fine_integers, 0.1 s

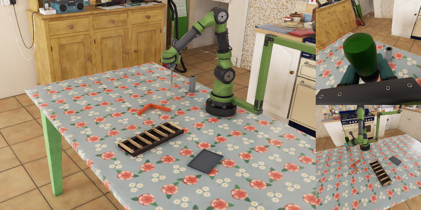R 159 -242 249, -65 -65 -39, -70 71 -1, 42. Camera 1245 1129 814, -53 -73 -43, -82 58 2
15909,-24168,24858,7572,-18617,5126,4238

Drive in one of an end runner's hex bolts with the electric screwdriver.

20271,-21978,24374,9480,-17971,6379,3259
